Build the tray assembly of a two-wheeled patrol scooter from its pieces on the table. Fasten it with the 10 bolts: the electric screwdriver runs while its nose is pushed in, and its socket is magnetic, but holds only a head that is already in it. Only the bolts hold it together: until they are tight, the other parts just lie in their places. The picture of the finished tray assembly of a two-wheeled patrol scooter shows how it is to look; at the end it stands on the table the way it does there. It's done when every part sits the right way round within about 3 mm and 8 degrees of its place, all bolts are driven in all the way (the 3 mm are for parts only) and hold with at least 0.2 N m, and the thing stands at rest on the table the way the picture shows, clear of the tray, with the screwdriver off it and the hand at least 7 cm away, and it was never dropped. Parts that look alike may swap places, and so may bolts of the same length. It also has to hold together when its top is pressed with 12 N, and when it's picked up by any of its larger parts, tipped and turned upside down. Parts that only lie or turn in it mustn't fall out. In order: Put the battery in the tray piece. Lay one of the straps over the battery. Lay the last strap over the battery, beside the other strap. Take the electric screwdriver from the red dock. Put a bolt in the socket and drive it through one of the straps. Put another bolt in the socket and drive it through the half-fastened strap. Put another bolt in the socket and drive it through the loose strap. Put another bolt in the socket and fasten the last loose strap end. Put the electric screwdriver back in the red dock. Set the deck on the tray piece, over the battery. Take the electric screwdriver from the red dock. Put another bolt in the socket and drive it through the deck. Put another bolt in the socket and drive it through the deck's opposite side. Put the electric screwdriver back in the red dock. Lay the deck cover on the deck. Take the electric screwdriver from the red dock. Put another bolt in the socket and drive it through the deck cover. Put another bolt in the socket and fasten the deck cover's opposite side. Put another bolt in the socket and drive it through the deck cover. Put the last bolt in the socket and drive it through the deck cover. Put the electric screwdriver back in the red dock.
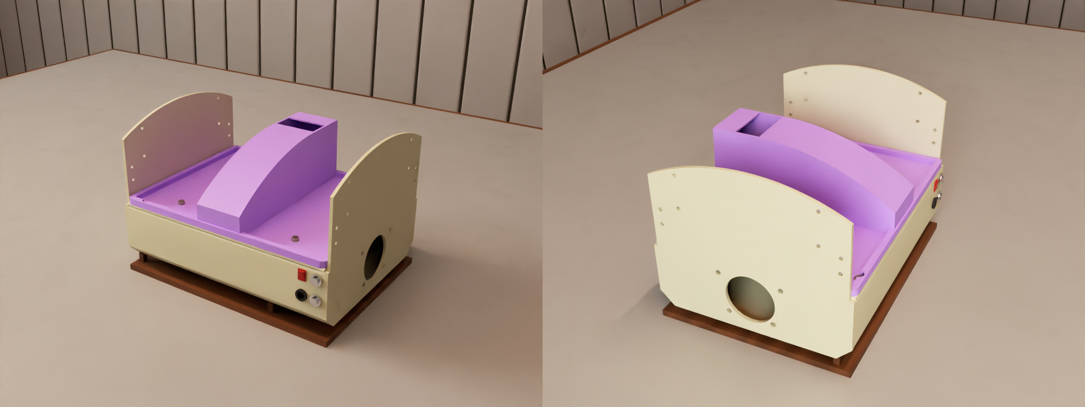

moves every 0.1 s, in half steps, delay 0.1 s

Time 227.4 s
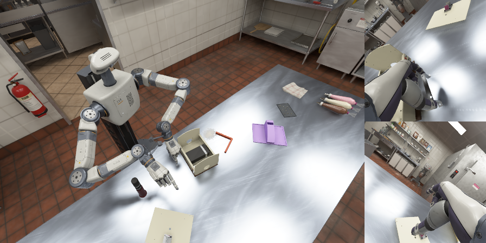C549 R471711336540582459558443442066t515492624i515602625m506543574r490540566l478539560e359706345 L467755398498600498443500582051t515499625i515411625m506455563r490457556l478458551e489687493

hold
hold
hold
hold
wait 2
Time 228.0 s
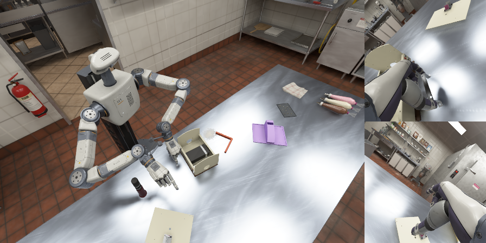C549 R471711336540582459558443442066t515492624i515602625m506543574r490540566l478539560e359706345 L467755398498600498443500582051t515499625i515411625m506455563r490457556l478458551e489687493

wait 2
L500502500502500501500
L500504500
L498506499
L498508499
L500508500
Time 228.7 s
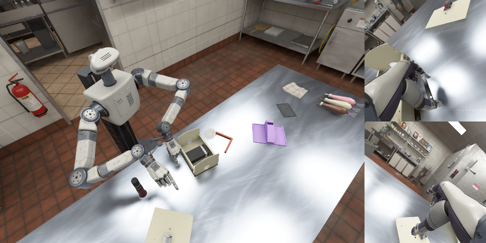C549 R471711336540582459558443442066t515492624i515602625m506543574r490540566l478539560e359706345 L467755398497600499443499582051t515499625i515411625m506455563r490457556l478458551e489688493

L499508502
L499508502
L500508500502502501500
hold
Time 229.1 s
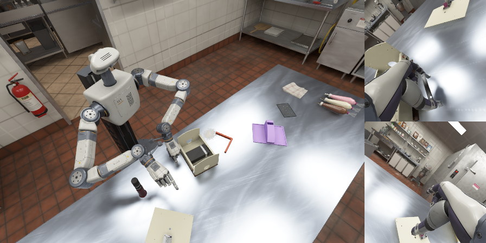C549 R471711336540582459558443442066t515492624i515602625m506543574r490540566l478539560e359706345 L467757398497600499443499582051t515499625i515411625m506455563r490457556l478458551e489689493

hold
L500504500
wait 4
Lt500491501i501507501
Lt500497500i500503500
Lt500501500i500499500
Lt500503500i500497500
Lt500505500i500495500
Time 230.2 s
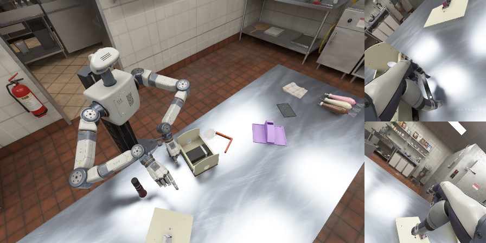C549 R471711336540582459558443442066t515492624i515602625m506543574r490540566l478539560e359706345 L467758398497600500444498583053t515500625i515409625m506455563r490457556l478458551e489689493

Lt500510499i500488499m500501505r500501502l500501501
Lt500506499i500491499m500502507r500502506l501502505
Lm500501509r500502504l500502504
Lm500500506r500501507l500501503
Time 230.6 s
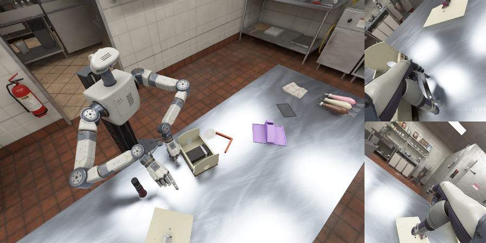C549 R471711336540582459558443442066t515492624i515602625m506543574r490540566l478539560e359706345 L467758398497600500444498583066t515509624i515398625m506457569r490459560l479460554e489689493

Lm500499504r500501505l500502503
Lm500500502
Lr500500502l501501503
Lm500500501r500500501
hold
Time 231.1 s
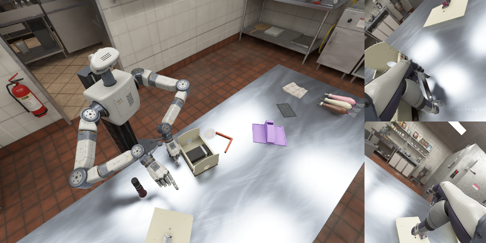C549 R471711336540582459558443442066t515492624i515602625m506543574r490540566l478539560e359706345 L467758398497600500444498583066t515508624i515398624m506456574r490460566l479461559e489689493

Ll500499501
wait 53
L500498500
L500494500
L500488500
L501478498
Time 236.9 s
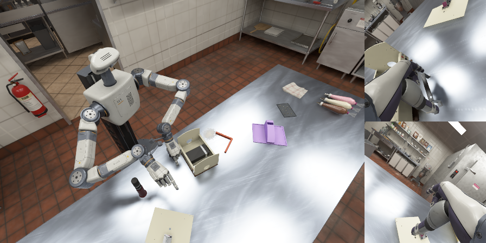C549 R471711336540582459558443442066t515492624i515602625m506543574r490540566l478539560e359706345 L467757398497600500444498583066t515508624i515398624m506456574r490460566l479461559e489689493

L501466498
L498452499
L497444501
L497446501501500498500
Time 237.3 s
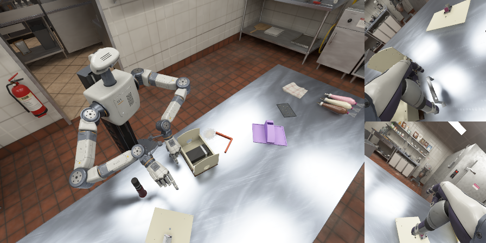C549 R471711336540582459558443442066t515492624i515602625m506543574r490540566l478539560e359706345 L467749398497600500444499583066t515508624i515398624m506456574r490460566l479461559e489685493

L499458502
L497476501501500498500
L499498502502500496500
L498518499
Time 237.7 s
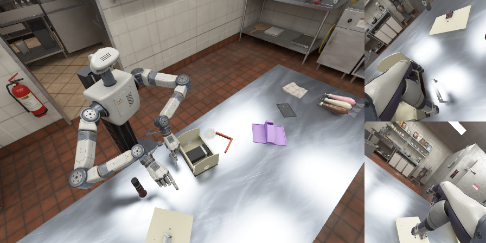C549 R471711336540582459558443442066t515492624i515602625m506543574r490540566l478539560e359706345 L466741398499600500444499583066t515508624i515398624m506456574r490460566l479461559e489680494

L498532499
L499534497e498514495
L501526498
L503516499
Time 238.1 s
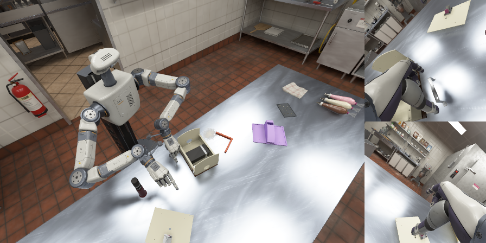C549 R471712336540582459558443442066t515492624i515602625m506543574r490540566l478539560e360707345 L466747398499600501444499583066t515508624i515398624m506456574r490460566l479461559e489683492

L503510499
hold
hold
hold
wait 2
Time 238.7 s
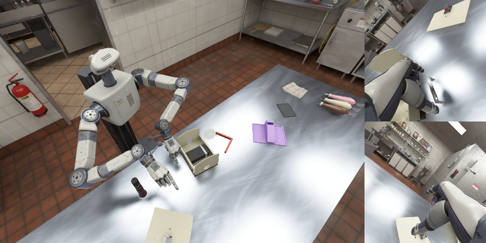C549 R471711336540582459558443442066t515492624i515602625m506543574r490540566l478539560e360707345 L467749398500600501444499583066t515508624i515398624m506456574r490460566l479461559e489684492

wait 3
L500504500
L499508502
L497518501498502499500
L497526501
L499528502
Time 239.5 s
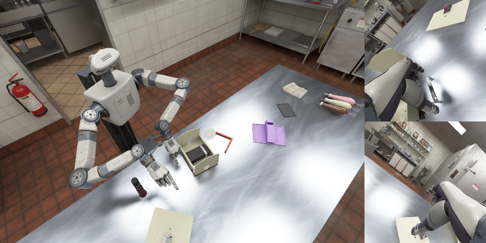C549 R471711336540582459558443442066t515492624i515602625m506543574r490540566l478539560e360707345 L466751398500600500444500583066t515508624i515398624m506456574r490460566l479461559e489685492

L500526500
L500520500
L499512502
hold
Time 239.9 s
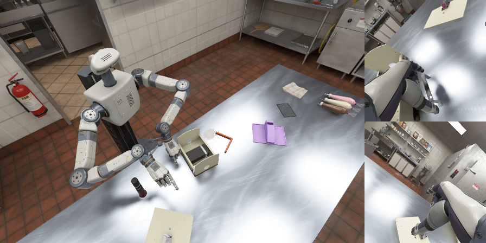C549 R471711336540582459558443442066t515492624i515602625m506543574r490540566l478539560e360707345 L466757398500600500445500583066t515508624i515398624m506456574r490460566l479461559e488689492

hold
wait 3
Li500501501
Lt500486501i500515501
hold
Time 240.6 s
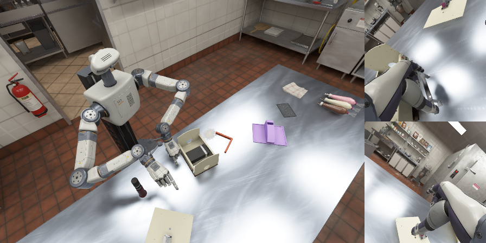C549 R471711336540582459558443442066t515492624i515602625m506543574r490540566l478539560e360707345 L466757398500600500445500583066t515508624i515398625m506456574r490460566l479461559e488690492

Lt500488500
Lt500501500i500498500
Lt500498501i500503501m500500499r500500499
Lt500493501i500508501m500500497r500500497l500500498
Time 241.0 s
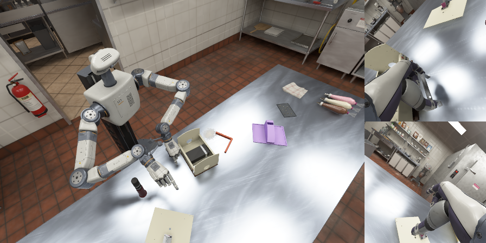C549 R471711336540582459558443442066t515492624i515602625m506543574r490540566l478539560e360707345 L466757398500600500445500583051t515499624i515408625m506456574r490460566l479461559e488689492

Lt500489501i500510501l501500497
Lm500500497r500500497
Lt500490500i501509500m500500497r500500497l501499497
Li501510500m500500497
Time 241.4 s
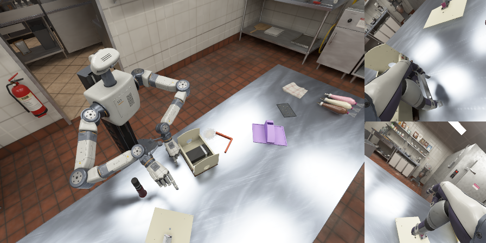C549 R471711336540582459558443442066t515492624i515602625m506543574r490540566l478539560e360707345 L466757398500600500445500583050t515498625i515409626m506456571r490460563l479461557e488689492

Lm500500497r500500497l500500498
Lm500500497r500500497l500500498
Lm500500497l500500498
Lm500500497r500499497l500499498
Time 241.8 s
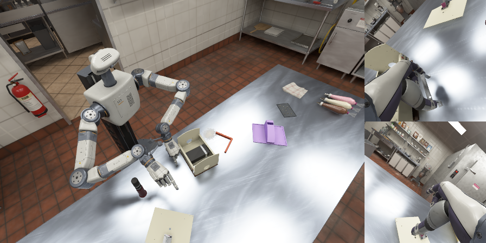C549 R471711336540582459558443442066t515492624i515602625m506543574r490540566l478539560e360707345 L466757398500600500445500583050t515498625i515410626m506456567r490460559l479460554e488689492

Lm500500497
Lt501490501m500499498l500499499
Li500509501r499499499l500499499
Lm500499499
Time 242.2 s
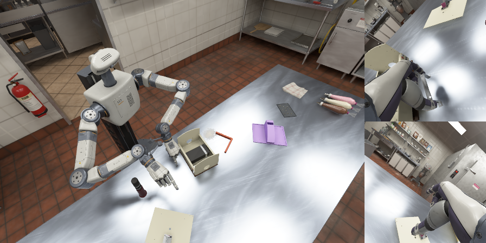C549 R471711336540582459558443442066t515492624i515602625m506543574r490540566l478539560e360707345 L466757398500600500445500583050t515498625i515410626m506456563r490459557l479459552e488689492

Lr500498499l500499499
Lt500489500i501511500
L500498500
L500496500
L502490501
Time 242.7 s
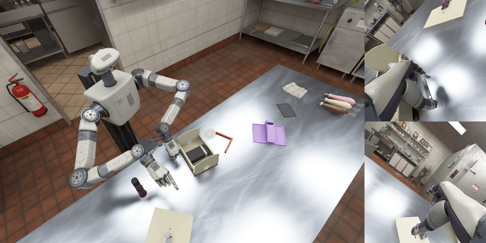C549 R471711336540582459558443442066t515492624i515602625m506543574r490540566l478539560e360707345 L466757398500600500445500583050t515498625i515410626m506455563r490457556l478458551e488689492

L502482501
L503470499
L504460497e503470499
Re500500500 L507448499
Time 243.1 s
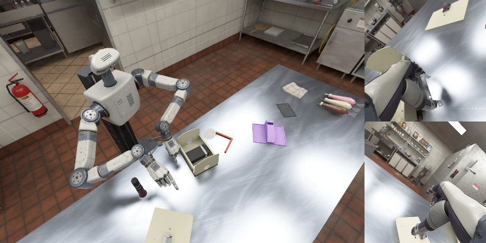C549 R471711336540582459558443442066t515492624i515602625m506543574r490540566l478539560e360707345 L467752398500600500445500583050t515498625i515410626m506455563r490457556l478458551e489687493

L513436501503502499500
L526428501501504498500
L539436503501506498500
L556444502501506498500
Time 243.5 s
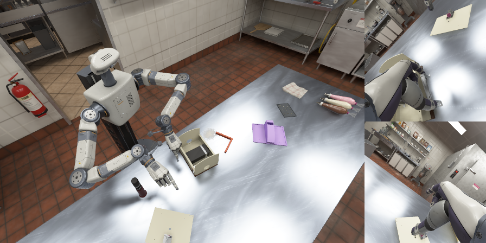C549 R470711336540582459558443442066t515492624i515602625m506543574r490540566l478539560e360707345 L471738398501600500446500584050t515498625i515410626m506455563r490457556l478458551e490678495

L571458500502508501500t501489500
L575472500500508500500
L573484504501508498500
L564498506501506498500
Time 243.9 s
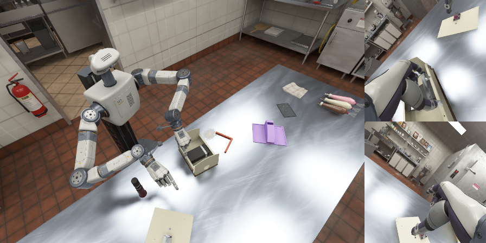C549 R471711336540582459558443442066t515492624i515602625m506543574r490540566l478539560e360707345 L486730398502600501451500587050t515498624i515410626m506455563r490457556l478458551e491674500

L554508503
L537520502499502497500
L521528503
L508534502
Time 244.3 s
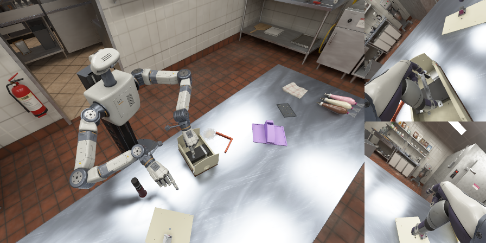C549 R471711336540582459558443442066t515492624i515602625m506543574r490540566l478539560e360707345 L496733399503600501454500589050t516498624i515410626m506455563r490457556l478458551e492676503

L506532501500500500500e500510500
L504524500
L502516501
L500508500
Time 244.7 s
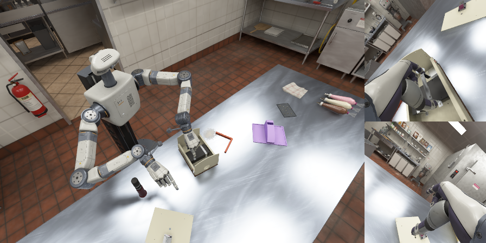C549 R471711336540582459558443442066t515492624i515602625m506543574r490540566l478539560e360707345 L497739399503600501454500589050t516498624i515410626m506455563r490457556l478458551e492679503

L499504502
hold
hold
hold
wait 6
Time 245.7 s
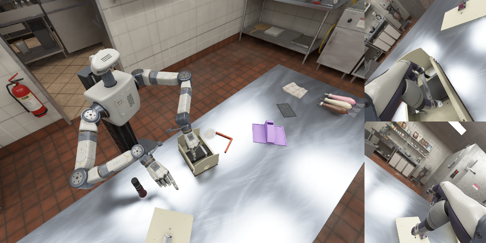C549 R471711336540582459558443442066t515492624i515602625m506543574r490540566l478539560e360707345 L497739400503600501454500589050t516498624i515410626m506455563r490457556l478458551e492680503

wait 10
L501502498
hold
L499506497500502500500
L499508497
L500510496
